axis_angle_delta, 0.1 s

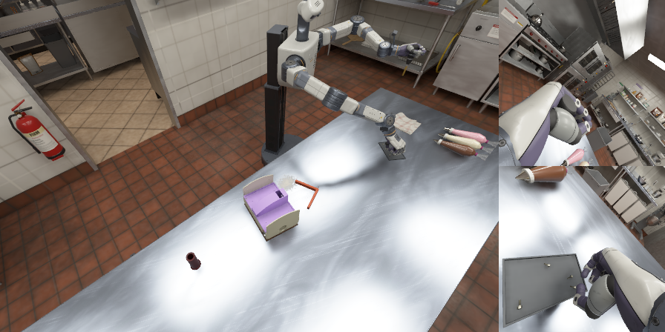R 733 -266 31, 0 0 -100, 98 -18 0, 4, tips 17 33 106, 18 60 108, 6 44 74, -10 40 66, -21 39 60. L 718 266 379, 84 -54 2, -54 -84 -6, 0, tips 17 -32 122, 21 -40 122, 5 -34 118, -10 -39 75, -22 -37 73. Base. Camera 531 -1477 1075, -36 56 -75, 88 47 -7

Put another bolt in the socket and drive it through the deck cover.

right position: -0.1 -0.1 0.0; rotation: -0.27 -0.96 0.05 0.2; gripper: 0.4; thumb: 0.0 0.0 0.0; index: 0.0 0.0 0.0; middle: 0.0 0.0 -0.1; ring: 0.0 0.0 0.0; little: 0.1 0.0 -0.1
left position: 0.0 0.0 0.1; rotation: 0.58 0.81 0.00 0.3; thumb: 0.7 -1.9 -0.6; index: -0.5 1.3 -0.8; middle: 0.0 0.1 -0.1; ring: 0.0 -0.1 -0.9; little: 0.0 -0.2 -1.3
base: 0.0 0.0 0.0
